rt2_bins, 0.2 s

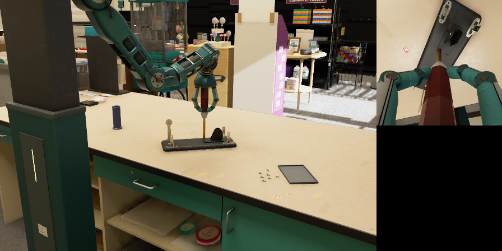R 550 -92 160, -5 2 -100, -75 -66 3, 24, tips 0 -21 151, 18 11 151, -16 9 151. Base. Camera -717 -969 543, 76 58 -28, 60 -80 -1

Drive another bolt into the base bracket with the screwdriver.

0 127 128 129 128 128 128 240 128 128 128 128 128 128 128 128 128 128 128 128
